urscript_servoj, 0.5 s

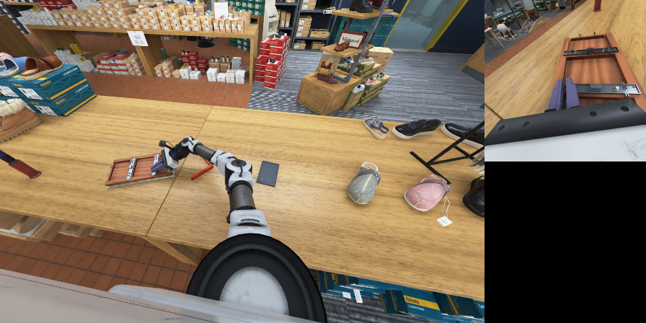R joints -7 66 -88 49 -39 60 83, 665 526 48, -48 78 -41, 84 55 5, 6. Torso joints 664. Base. Head 9 50. Camera 246 12 692, 64 10 -77, 16 -99 0
servoj([-0.1224, 1.1490, -1.5380, 0.8569, -0.6875, 1.0517, 1.4552])
rq_move(241)
set_torso([0.664])
set_base([0.000, 0.000, 0.0000])
set_head([0.1565, 0.8715])

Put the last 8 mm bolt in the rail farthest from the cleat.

servoj([-0.1253, 1.1489, -1.5399, 0.8535, -0.6898, 1.0509, 1.4553])
rq_move(255)
set_base([0.000, 0.000, 0.0001])
